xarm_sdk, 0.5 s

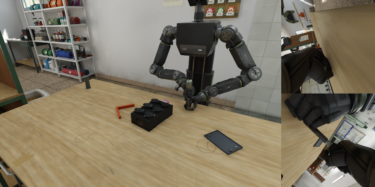R 469 109 122, 95 15 -26, -20 96 -17, 0, tips 30 53 86, 17 30 59, 4 26 63, -8 23 59, -18 23 58. L 408 103 5, 85 1 -53, -1 100 0, 0, tips 15 -34 90, 16 -45 91, 6 -38 53, -8 -36 47, -18 -35 43. Base. Camera 1338 426 577, -72 -55 -42, -59 81 -5
right.set_servo_cartesian([469.0, 109.4, 122.2, -146.4, 71.8, -136.0])
right.set_gripper_position(0)
right.move_thumb(29.6, 53.5, 85.9)
right.move_index(16.5, 30.2, 58.6)
right.move_middle(4.3, 26.2, 62.6)
right.move_ring(-7.7, 22.7, 59.0)
right.move_little(-17.7, 22.9, 58.3)
left.set_servo_cartesian([407.7, 103.0, 4.8, 179.9, 57.8, -179.4])
left.set_gripper_position(0)
left.move_thumb(15.0, -33.6, 90.1)
left.move_index(16.1, -44.9, 91.4)
left.move_middle(5.8, -37.9, 53.1)
left.move_ring(-8.3, -36.4, 47.3)
left.move_little(-18.5, -34.8, 42.9)
base.move(0.0, 0.0, 0.0)

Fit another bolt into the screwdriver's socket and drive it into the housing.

right.set_servo_cartesian([467.8, 109.7, 119.5, -147.0, 71.6, -136.5])
right.move_thumb(28.8, 55.2, 85.3)
right.move_index(16.6, 37.3, 45.7)
right.move_middle(3.7, 40.0, 50.2)
right.move_ring(-8.7, 37.7, 45.0)
right.move_little(-18.7, 33.9, 36.3)
left.set_servo_cartesian([407.5, 103.0, 4.9, 179.8, 57.8, -179.4])
left.set_gripper_position(6)
left.move_thumb(16.5, -40.6, 86.1)
left.move_index(16.8, -39.7, 89.1)
left.move_middle(5.8, -38.0, 53.0)
left.move_ring(-8.3, -36.1, 47.6)
left.move_little(-18.3, -34.8, 42.8)
base.move(0.0, 0.1, 0.0)
